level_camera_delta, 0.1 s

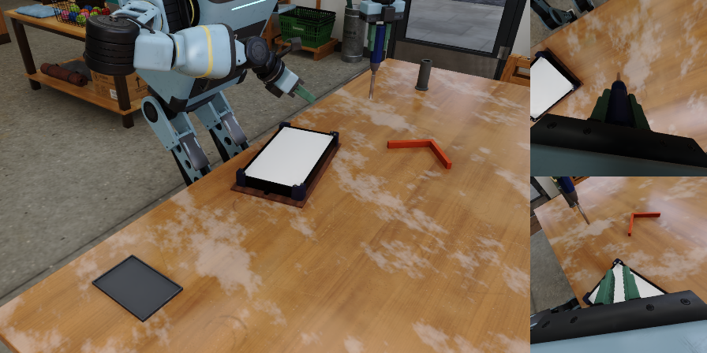R 108 468 1091, 70 64 31, 40 0 -91, 16. L 318 398 1290, 0 100 0, 96 0 28, 30. Base. Camera 645, 0 55 84, 100 0 0

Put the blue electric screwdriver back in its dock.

R500500500500500500500 L506498506500498500470 B500500500
